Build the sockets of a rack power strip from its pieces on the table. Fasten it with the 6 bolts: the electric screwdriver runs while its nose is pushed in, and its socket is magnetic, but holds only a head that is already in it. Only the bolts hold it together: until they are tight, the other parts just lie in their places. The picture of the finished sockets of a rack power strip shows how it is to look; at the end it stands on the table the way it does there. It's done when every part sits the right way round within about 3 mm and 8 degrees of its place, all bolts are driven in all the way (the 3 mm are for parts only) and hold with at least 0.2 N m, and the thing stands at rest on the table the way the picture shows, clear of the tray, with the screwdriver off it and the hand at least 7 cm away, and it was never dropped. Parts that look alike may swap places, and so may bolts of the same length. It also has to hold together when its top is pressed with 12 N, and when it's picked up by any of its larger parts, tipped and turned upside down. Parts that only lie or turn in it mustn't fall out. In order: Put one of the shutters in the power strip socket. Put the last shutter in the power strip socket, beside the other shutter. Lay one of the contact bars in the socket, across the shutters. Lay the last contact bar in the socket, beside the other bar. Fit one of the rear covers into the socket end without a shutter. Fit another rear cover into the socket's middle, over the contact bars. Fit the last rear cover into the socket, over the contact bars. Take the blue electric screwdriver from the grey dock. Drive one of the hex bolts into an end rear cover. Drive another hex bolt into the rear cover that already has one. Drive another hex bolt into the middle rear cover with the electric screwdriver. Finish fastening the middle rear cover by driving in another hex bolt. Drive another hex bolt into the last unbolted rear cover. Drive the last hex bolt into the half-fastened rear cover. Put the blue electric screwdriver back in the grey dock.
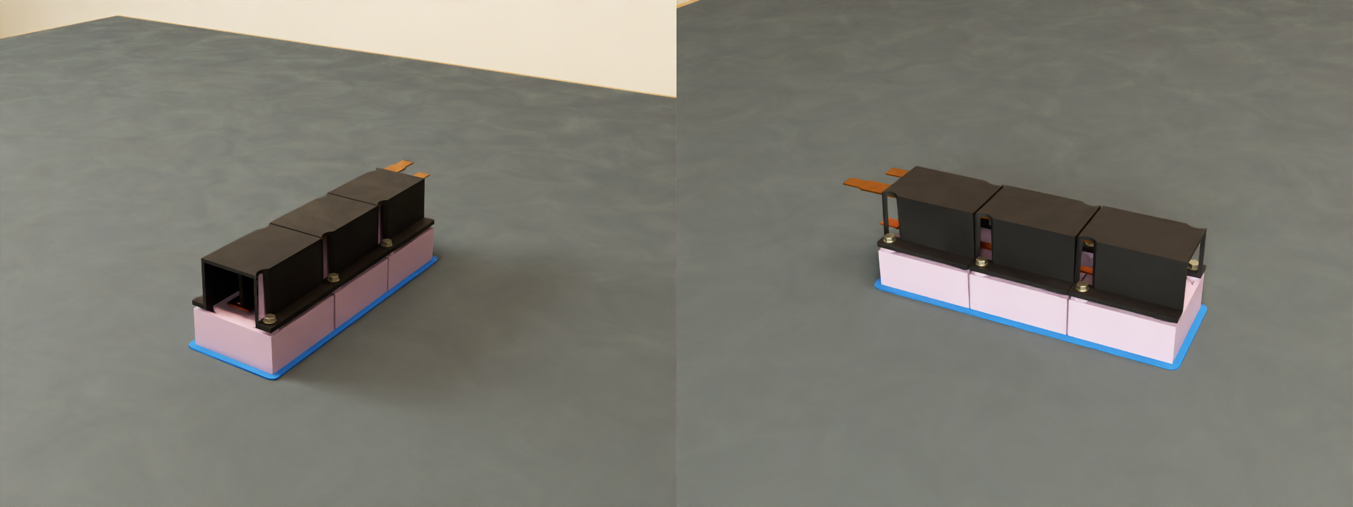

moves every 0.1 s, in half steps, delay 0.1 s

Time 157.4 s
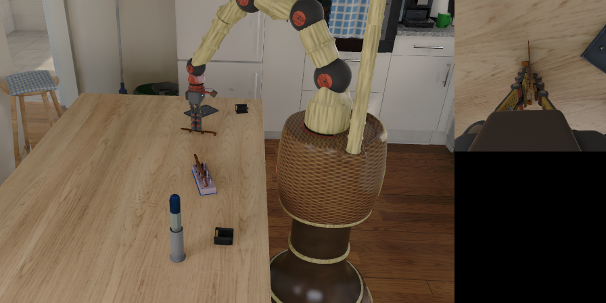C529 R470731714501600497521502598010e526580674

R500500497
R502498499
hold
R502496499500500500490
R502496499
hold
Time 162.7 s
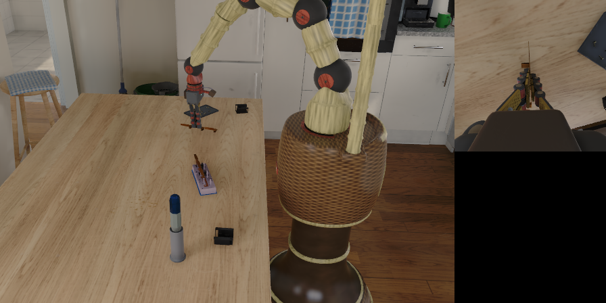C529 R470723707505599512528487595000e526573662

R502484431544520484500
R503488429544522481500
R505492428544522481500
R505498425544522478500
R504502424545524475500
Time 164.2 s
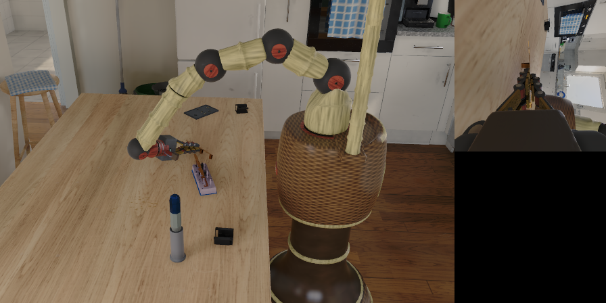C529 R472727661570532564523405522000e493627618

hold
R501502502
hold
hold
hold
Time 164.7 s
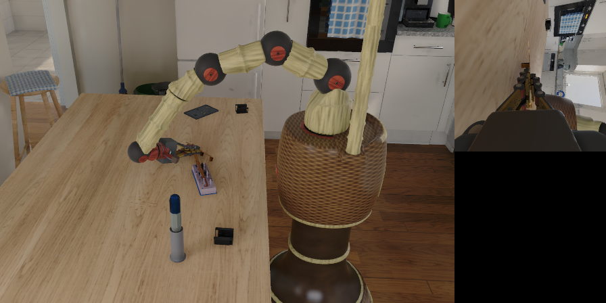C529 R473728661570532564523405523000e493628618

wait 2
R503498500
R503502500
R503502503
R504502505
R504502505
R503502503
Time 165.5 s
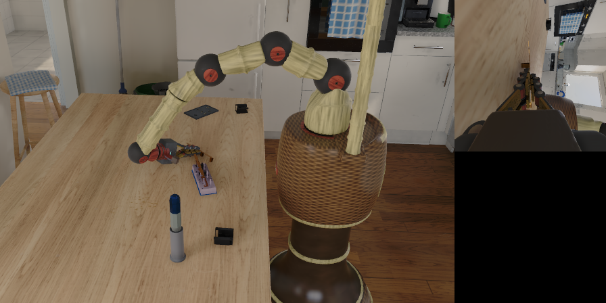C529 R473729661570532564523405523000e493629618

R503496503
hold
hold
hold
hold
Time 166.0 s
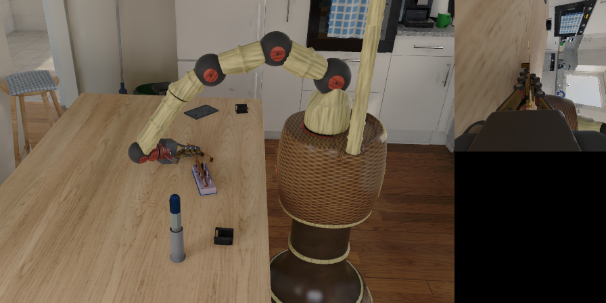C529 R473729661570532564523405523000e493628618

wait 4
R503498500
R503500500
R500500500
R497500497
R496500495
R496500495
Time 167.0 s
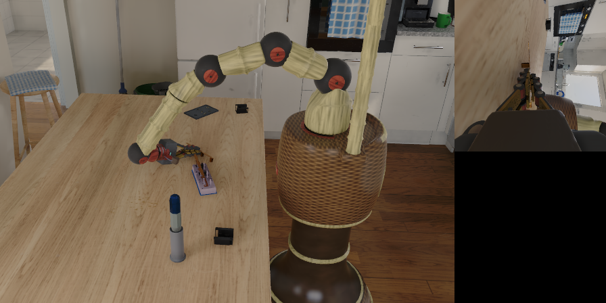C529 R472729661570531564522405522000e493630618

R496500495
R496500495
hold
R499500498
hold
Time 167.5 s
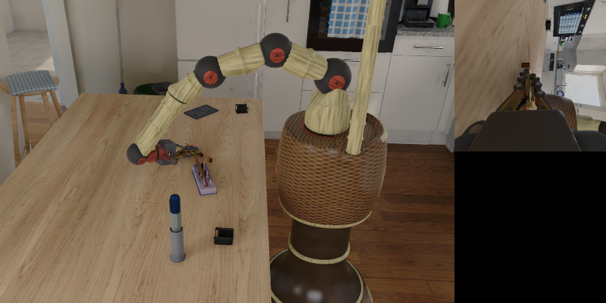C529 R472729660570531564522405522000e493630618

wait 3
R500500500500500503514
R500500500500500503503
R499500498
R496500495
R492498491
R491492489498500501500
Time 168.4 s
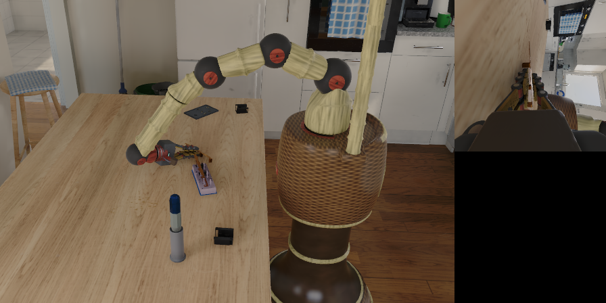C529 R470730658570532564523405522008e493631617

R494490490
R494492492
R496494495
R499496498
hold
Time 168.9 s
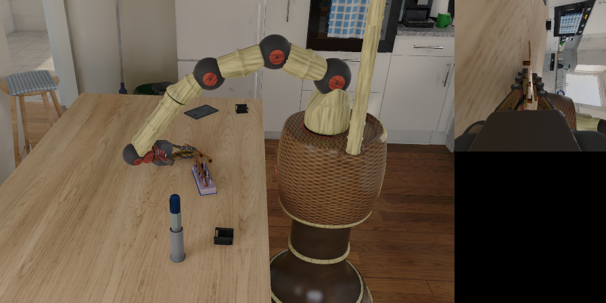C529 R469729656570532564523405523008e492631616

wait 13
R501492502
R503486503
R504476502
R506468500
R504460502498496501500
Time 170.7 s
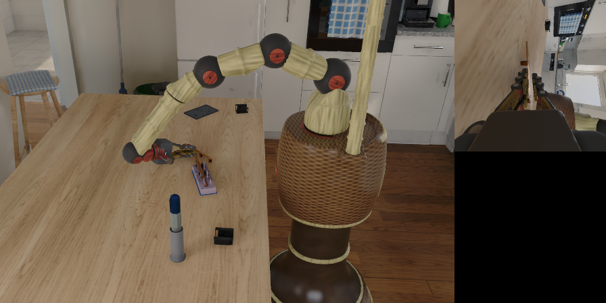C529 R469726657569532564523405523008e493627616

R504458502495488504516
R509464498492478506500
R510472494488466508500
R515484490485456507500
R518492487478450505500
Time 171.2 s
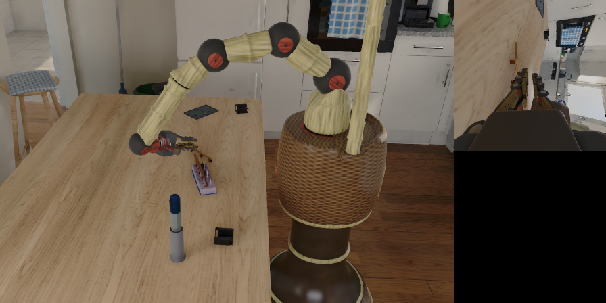C529 R470717656554540574522408534018e500607610

R519494489472448498500
R519492492468448487500
R518494493464450476500
R516496491457452468500
R513494494455454465500
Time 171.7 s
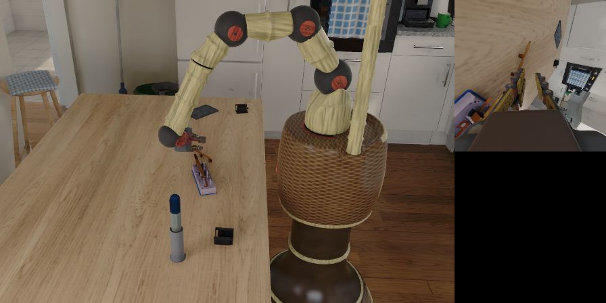C529 R474717653522559578489422562024e514585608

R514494498453456466500
R514494498451456470500
R516496497450456474500
R516496497451456479500
R514498498450456484500
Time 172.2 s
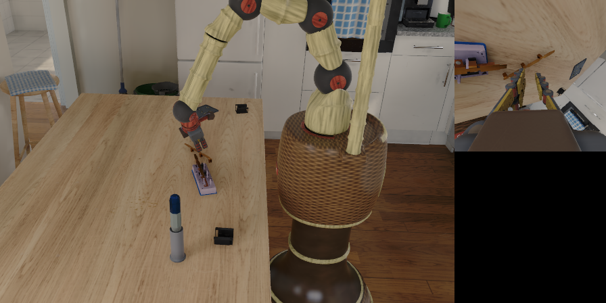C529 R477718651513583554443462573024e524567619

R514500498450454487500
R516502497453452490500
R515502496458452494500
R514502498465454496500
R514502498470456499500
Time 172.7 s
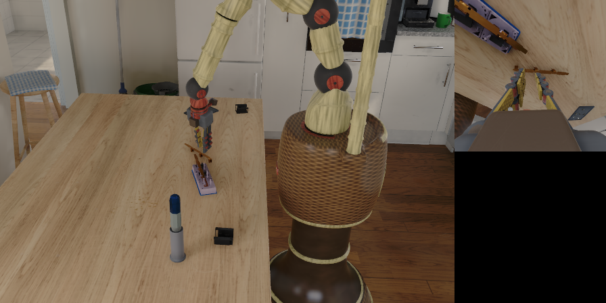C529 R481719649505598517411497546024e529557632

R514502498474454501500
R513502497476450502500
R515502496479444500500
R518504493483434501500
R518504490487426503500
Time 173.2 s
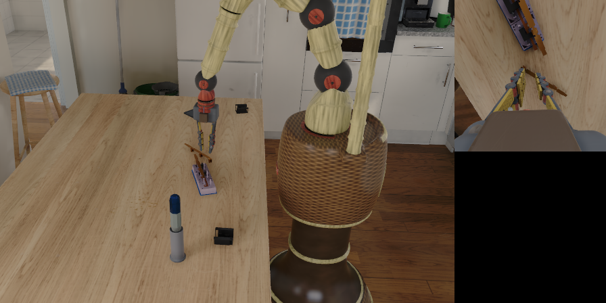C529 R485720647501600498400501498024e530555640

R518506487494420502500
R515504487503422503500
R515506487507430502500
R512506490508446501500
R509504492507462499500
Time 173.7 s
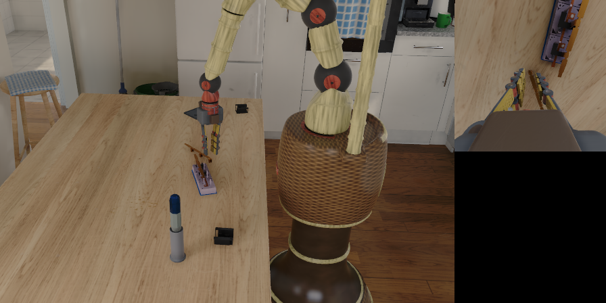C529 R489722643501600499419500442024e530556638

R506502495504478499500
hold
R503498500500498500500
hold
hold
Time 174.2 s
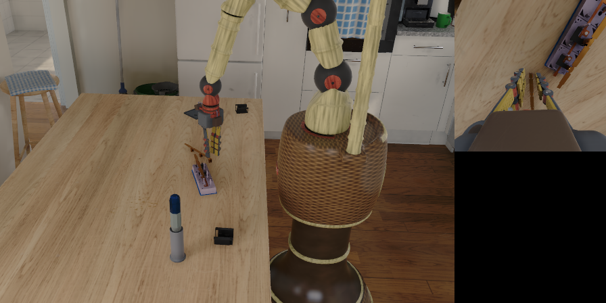C529 R490723642501600502428502431024e530557637

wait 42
R503500500500500500494
R503504500
R503508500
R500512500500498503504
R500516500
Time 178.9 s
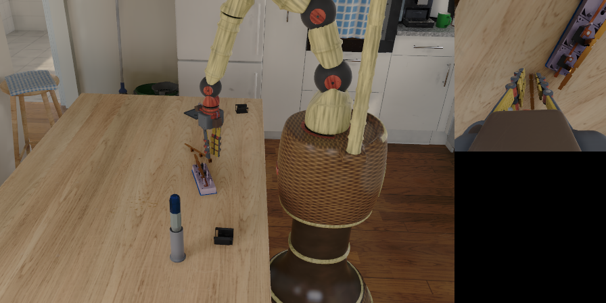C529 R490726642500600502428502430018e529558637

R501516502
R501512502
R500506500
R500502500
hold
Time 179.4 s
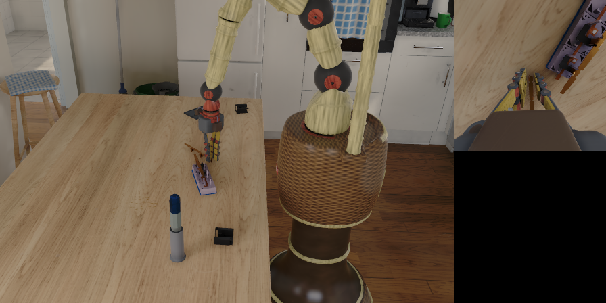C529 R489729642500600502428501430018e526561637

hold
R503498500500500500482
hold
hold
hold
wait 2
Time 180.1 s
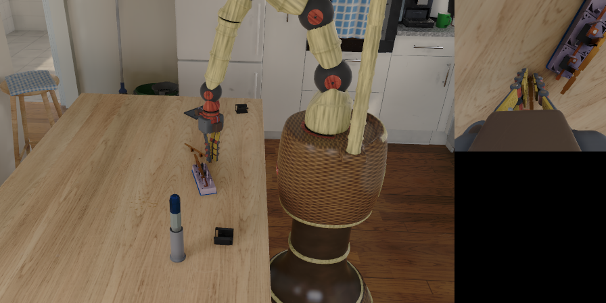C529 R490729642500600502428502430010e526561637

hold
hold
R501496502
hold
hold
hold
